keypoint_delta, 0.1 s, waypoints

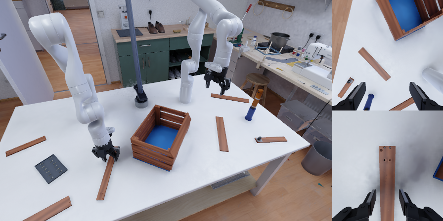R -271 774 527, 7 100 -1, 100 -7 -1, 48. L 273 507 787, 0 100 0, -66 0 76, 85. Camera 807, 2 64 77, 100 -3 0

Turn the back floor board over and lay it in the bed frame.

R500507501501501501501501501 L499500500
